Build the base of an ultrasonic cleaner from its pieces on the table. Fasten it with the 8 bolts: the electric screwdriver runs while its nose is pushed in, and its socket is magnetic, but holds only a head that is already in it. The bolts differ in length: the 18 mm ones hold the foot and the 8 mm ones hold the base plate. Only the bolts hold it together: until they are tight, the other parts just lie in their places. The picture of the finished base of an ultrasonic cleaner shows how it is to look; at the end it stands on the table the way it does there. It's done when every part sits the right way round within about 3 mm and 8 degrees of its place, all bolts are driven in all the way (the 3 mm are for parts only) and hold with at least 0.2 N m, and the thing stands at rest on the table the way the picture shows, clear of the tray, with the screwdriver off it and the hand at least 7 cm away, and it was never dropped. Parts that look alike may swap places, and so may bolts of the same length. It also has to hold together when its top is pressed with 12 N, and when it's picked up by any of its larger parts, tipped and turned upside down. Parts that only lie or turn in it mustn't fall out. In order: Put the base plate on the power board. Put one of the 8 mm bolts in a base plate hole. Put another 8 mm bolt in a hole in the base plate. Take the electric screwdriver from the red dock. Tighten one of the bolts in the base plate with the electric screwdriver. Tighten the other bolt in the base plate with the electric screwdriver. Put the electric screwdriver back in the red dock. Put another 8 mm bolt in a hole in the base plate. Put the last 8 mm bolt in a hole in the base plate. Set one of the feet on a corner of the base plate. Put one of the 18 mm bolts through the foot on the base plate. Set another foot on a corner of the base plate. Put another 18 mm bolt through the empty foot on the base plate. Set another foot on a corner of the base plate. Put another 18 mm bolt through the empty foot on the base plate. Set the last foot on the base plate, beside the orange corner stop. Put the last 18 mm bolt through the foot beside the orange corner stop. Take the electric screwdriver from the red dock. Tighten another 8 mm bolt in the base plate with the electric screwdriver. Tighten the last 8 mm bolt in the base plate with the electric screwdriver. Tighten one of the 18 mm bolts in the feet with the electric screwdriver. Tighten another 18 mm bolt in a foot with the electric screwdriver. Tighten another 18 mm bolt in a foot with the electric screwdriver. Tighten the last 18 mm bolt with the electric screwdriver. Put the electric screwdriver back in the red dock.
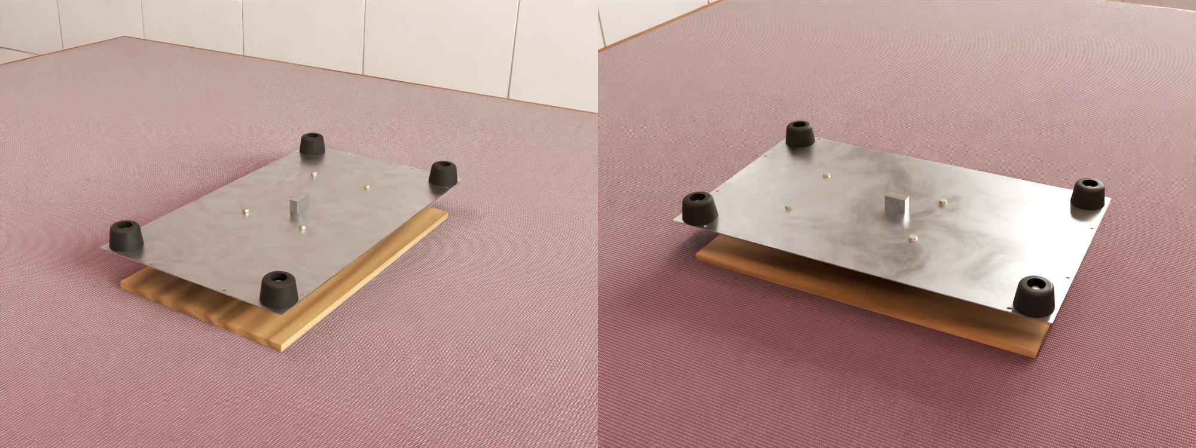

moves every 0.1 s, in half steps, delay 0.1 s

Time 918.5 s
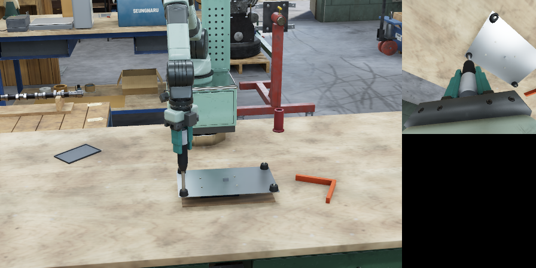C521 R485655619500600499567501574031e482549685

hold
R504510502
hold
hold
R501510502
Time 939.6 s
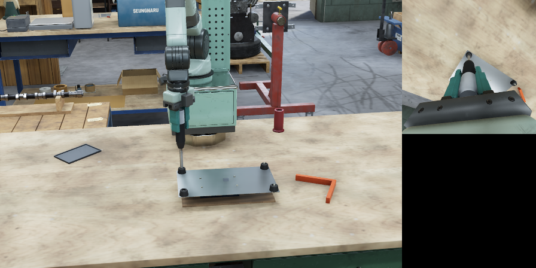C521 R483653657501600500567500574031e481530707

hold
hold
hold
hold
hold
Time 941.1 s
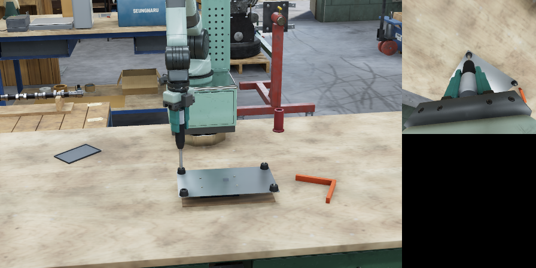C521 R482653657500600500567500574031e481530707

R501510502
R501510502
hold
hold
hold
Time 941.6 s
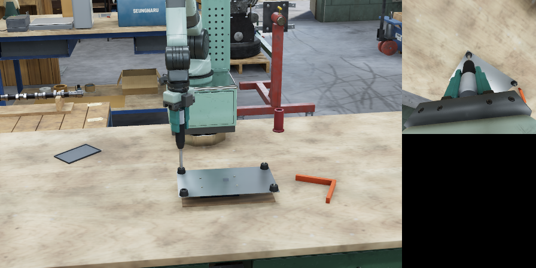C521 R483653657500600500567500574031e481530707

hold
R502508503
hold
R501510502
hold
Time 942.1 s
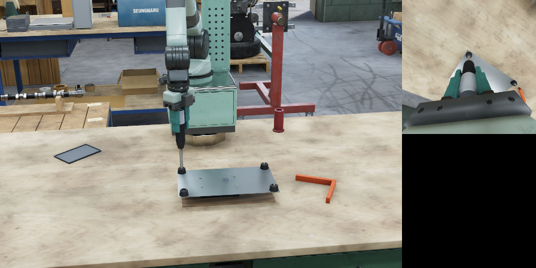C521 R483653657500600499567500574031e481530707

R500510503
hold
hold
hold
R500508500
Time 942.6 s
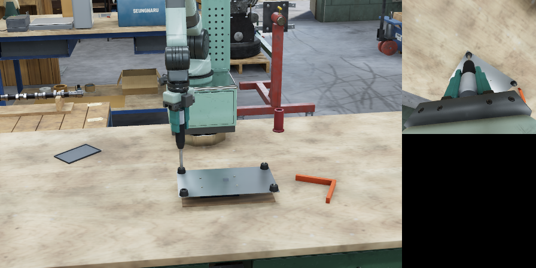C521 R482653657500600500567499574031e481530706

hold
hold
hold
hold
R500510500
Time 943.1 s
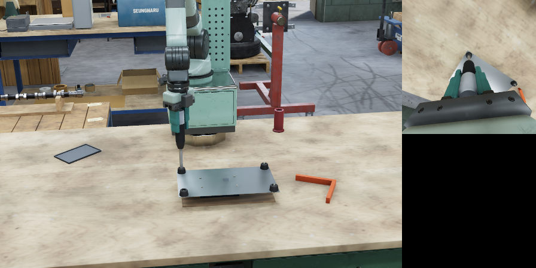C521 R483653657500600500567500574031e481530706

hold
hold
R501508502
hold
hold
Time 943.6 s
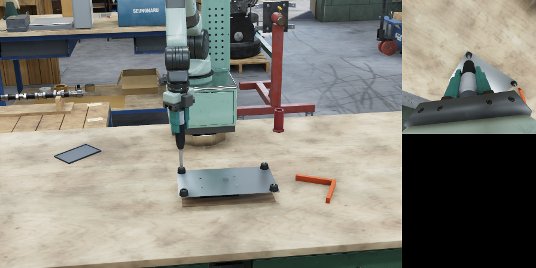C521 R483654657500600500567500574031e481530706

R500510500
hold
hold
hold
hold
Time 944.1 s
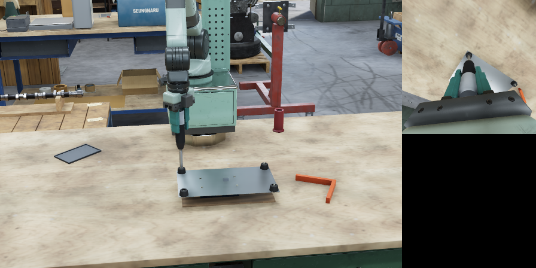C521 R483654657500600500567500574031e481530706

hold
hold
hold
hold
hold
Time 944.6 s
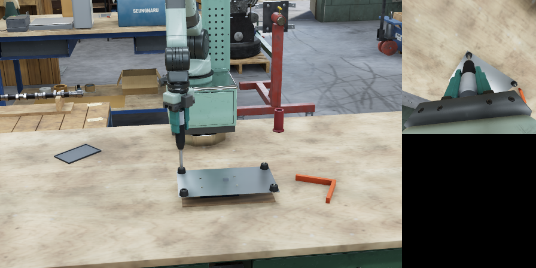C521 R483654657500600500567500574031e481530706

R500510500
hold
hold
hold
hold
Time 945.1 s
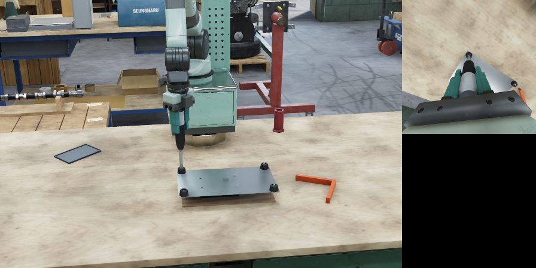C521 R482654657500600500567499574031e481530706

hold
hold
hold
hold
hold
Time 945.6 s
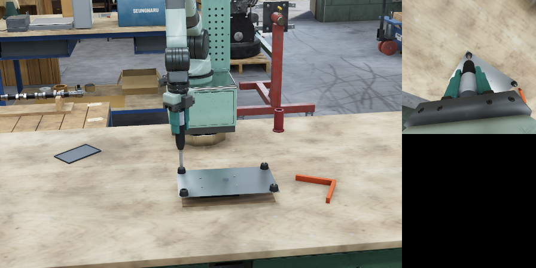C521 R482654657500600500567499574031e481530706

hold
hold
hold
hold
hold
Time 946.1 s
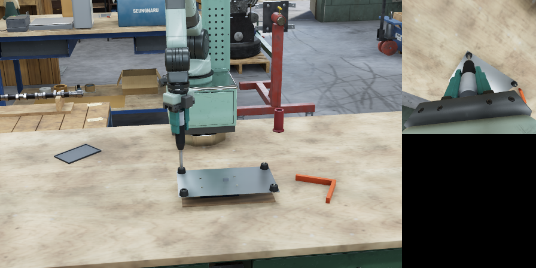C521 R482654657500600500567499574031e481530706

hold
hold
hold
hold
hold
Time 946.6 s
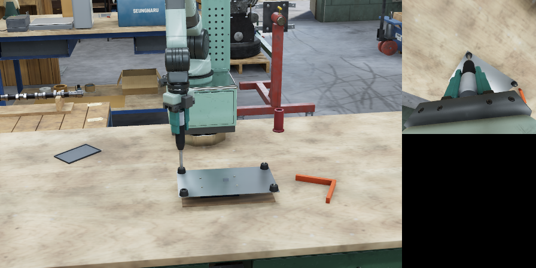C521 R482654657500600500567499574031e481530706

hold
hold
hold
hold
R500508500
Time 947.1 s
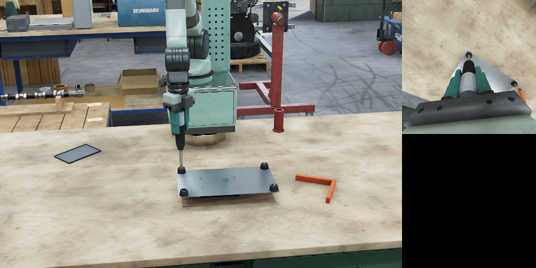C521 R482654657500600500567500574031e481530706

hold
R500508500
hold
R501508502
hold
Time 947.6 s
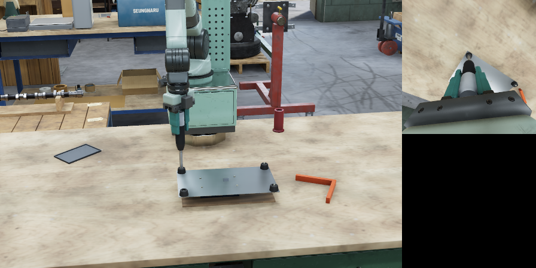C521 R482655657500600500567499574031e481531706

R500508500
R500508500
hold
hold
R500510500
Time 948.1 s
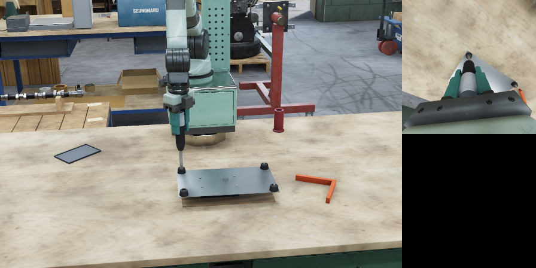C521 R483655657500600500567500574031e481531705

hold
R500508500
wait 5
R500510500
hold
hold
R501508502
hold
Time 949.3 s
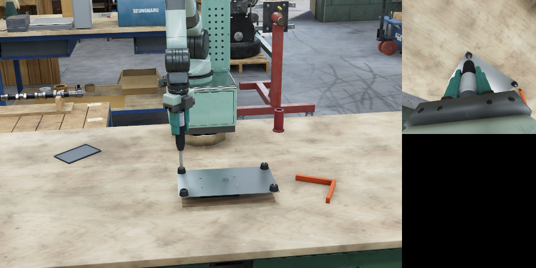C521 R483655657500600500567500574031e481531705

R500508500
hold
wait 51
R500504500
R500486500
R508468497
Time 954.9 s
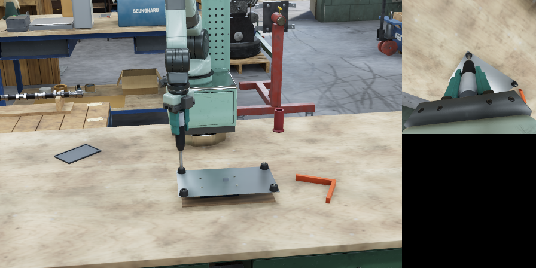C521 R483654657500600500567499574031e481530706

R530460487
R556462478
R576474468
R584488462
R586492458
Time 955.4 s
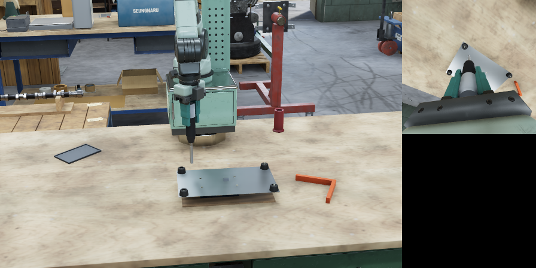C521 R496646651500600500567500574031e488529706

R589492455
R590492457
R587492459
R590498460
R587506459
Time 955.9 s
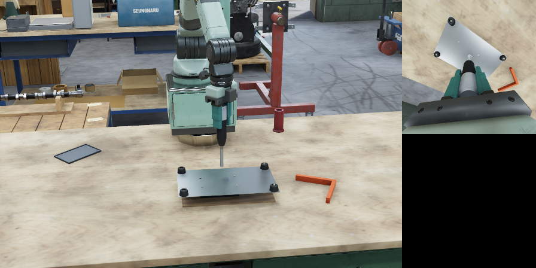C521 R520645640500600500567500574031e500536698

R587508457
R586506458
R585506461497500500500
R584506462
R575504466
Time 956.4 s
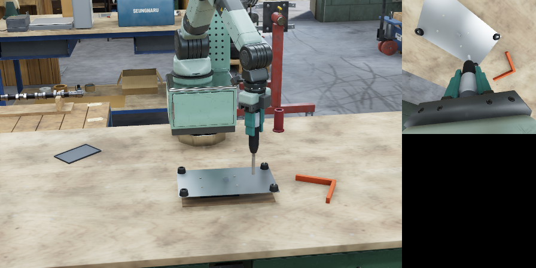C521 R544647628500600500567500574031e513547689

R558500474
R543498480
R525498486
R510498493
R503498498
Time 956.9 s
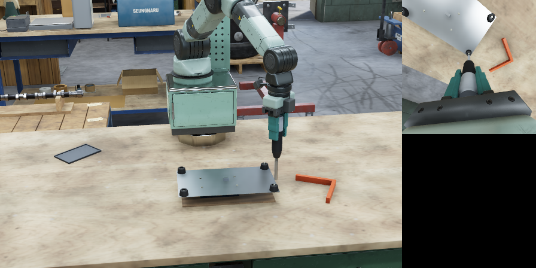C521 R556647623500600499567500574031e518554686

hold
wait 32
R498500501
R495506504
R492512506
R492512509
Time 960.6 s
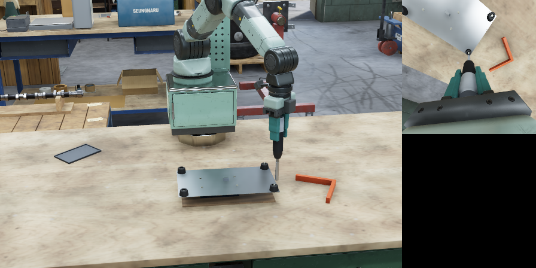C521 R556648623500600499567500574031e518553686

R495506506
R497506502
R499506498
R500504500
hold
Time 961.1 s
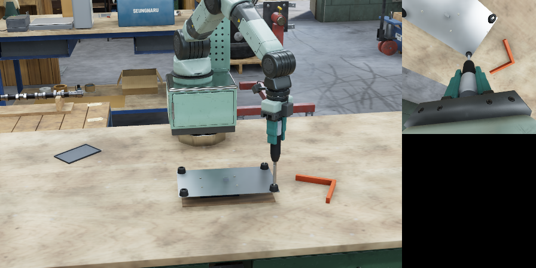C521 R555651624500600499567500574031e518554686

R500498500
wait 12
R500500500
hold
R500502500
hold
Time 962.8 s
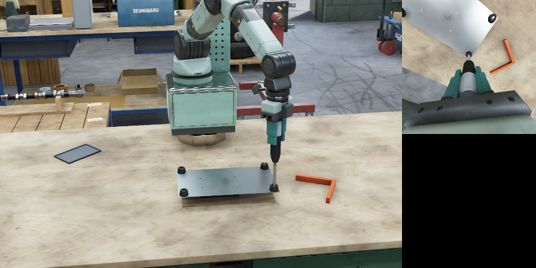C521 R555652624500600499567500574031e518554686

R500500500
R500500500
R500502500
hold
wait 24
R497500500
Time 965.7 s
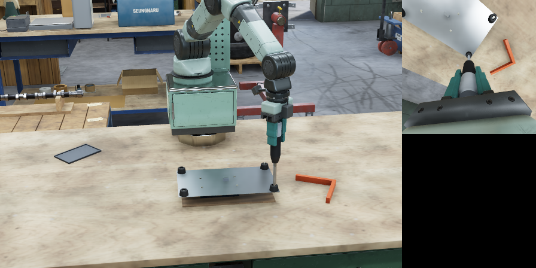C521 R555652624500600499567500574031e518554686

R497498500
hold
hold
hold
hold
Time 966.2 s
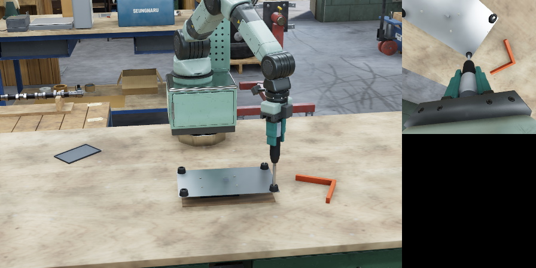C521 R554652624500600499567500574031e518554686

R500500500
hold
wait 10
R500502500
R500508500
R500510500
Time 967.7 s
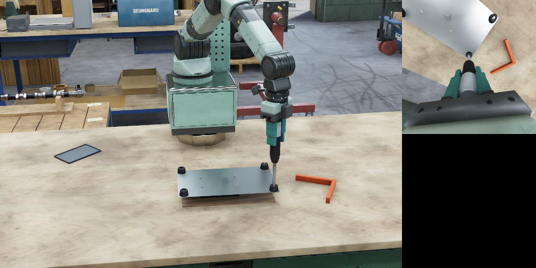C521 R554652624500600499567500574031e518554686

R500510500
R498510501
R498512501
hold
R500508500
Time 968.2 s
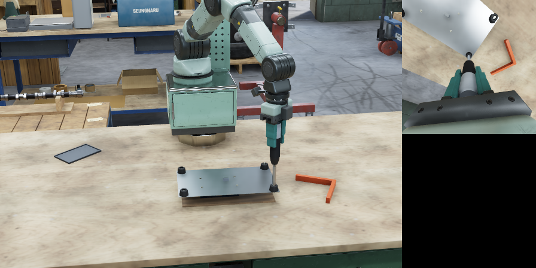C521 R554653624500600500567500574031e518554685

R500508500
R500510500
hold
hold
hold
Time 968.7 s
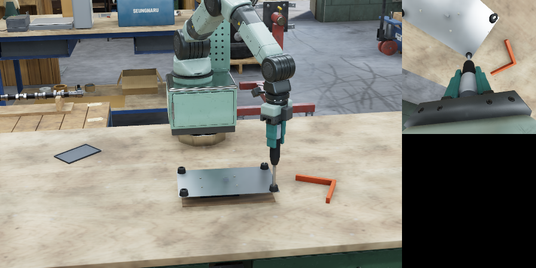C521 R554653624500600500567500574031e518555685

R500510500
hold
hold
hold
hold
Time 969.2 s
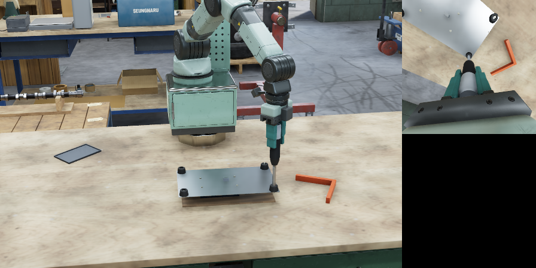C521 R554654624500600500567500574031e518555685

R500510500
hold
hold
hold
hold
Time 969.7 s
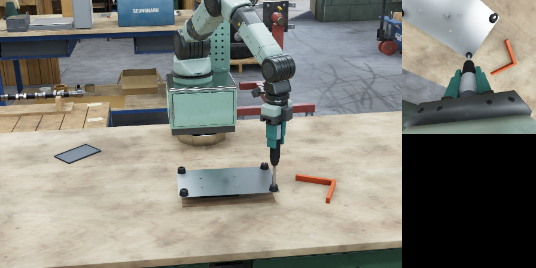C521 R554654624500600500567500574031e518555685

R500510500
hold
hold
hold
R500510500
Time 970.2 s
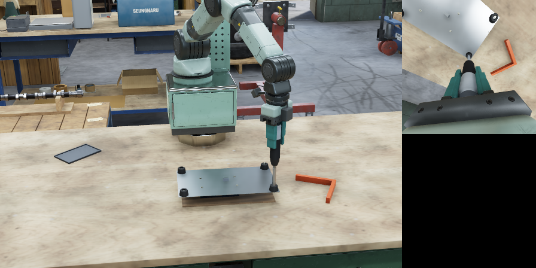C521 R554654624500600500567500574031e518555685

hold
hold
hold
hold
R500510500
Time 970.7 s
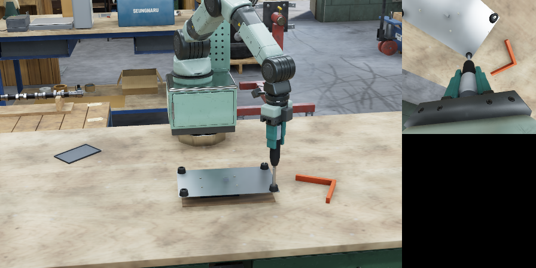C521 R554654624500600500567500574031e518555685

hold
hold
hold
hold
R498510501
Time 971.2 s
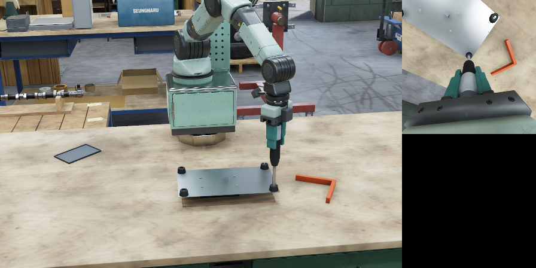C521 R554654624500600500567500574031e518555685

hold
R500510500
hold
hold
hold
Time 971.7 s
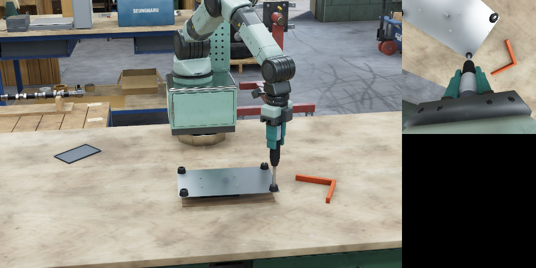C521 R554654624500600500567500574031e518555685

hold
hold
R500510500
hold
hold
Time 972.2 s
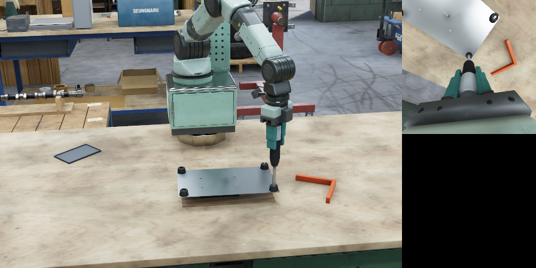C521 R554655624500600500567500574031e518555685

hold
hold
R500510500
hold
hold
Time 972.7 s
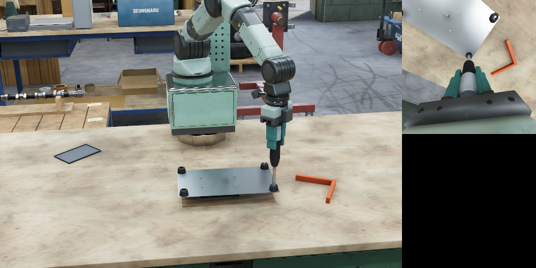C521 R554655624500600500567500574031e518556685

hold
R498510501
hold
R500510500
hold
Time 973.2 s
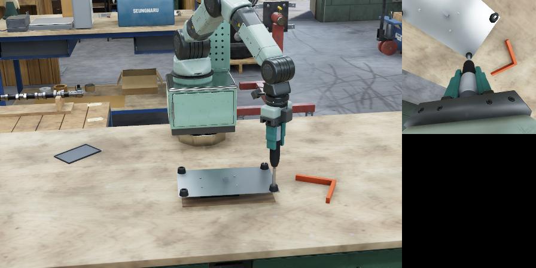C521 R554655624500600500567500574031e518555685

hold
hold
R498510501
hold
hold
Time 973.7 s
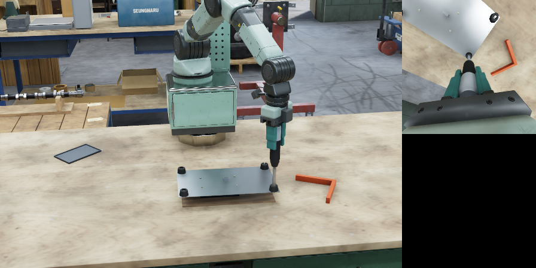C521 R554655624500600499567500574031e518555685

hold
hold
hold
hold
hold
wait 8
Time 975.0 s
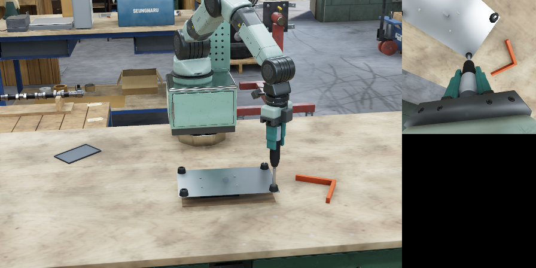C521 R554655624500600499567500574031e518555685

hold
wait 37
R500502500
R500482500
R498464511
R496454538
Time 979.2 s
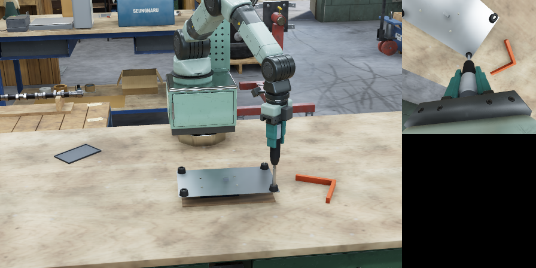C521 R554651625500600499567500574031e517553686

R495458564e495440549
R497472582
R499488588
R500498593
R501504587
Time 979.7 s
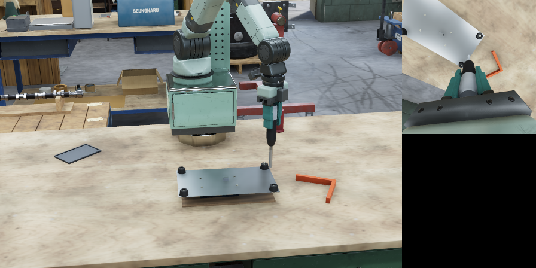C521 R554645644500600499567501574031e516540698

R499506576
R496506558
R497502540
R501500524
hold
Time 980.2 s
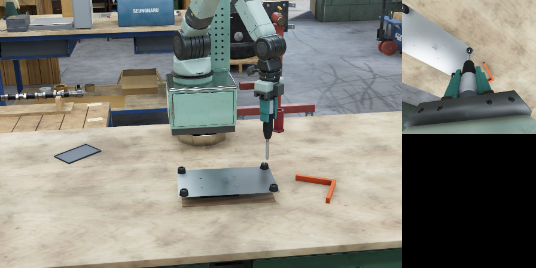C521 R553647660500600499567501574031e516533707

hold
hold
R500498500
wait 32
R497502502
R492510506
R490512507
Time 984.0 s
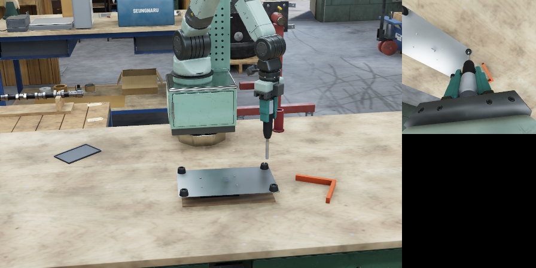C521 R553648661500600499567500574031e516533708

R493510508
R496506505
R497506502
R498506501
hold
